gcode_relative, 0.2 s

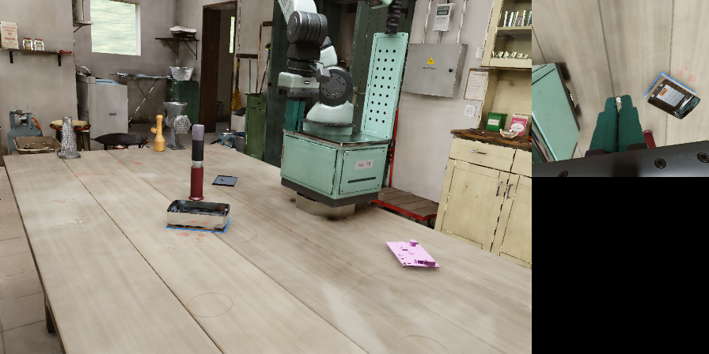R 258 108 287, 1 -7 -100, 100 7 0, 6. Camera 884 850 420, -58 -77 -27, -81 58 8

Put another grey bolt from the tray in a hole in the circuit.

G91 G1 X-25.1 Y35.5 Z-4.6 A4.5 B0.4 C9.6 S3.4
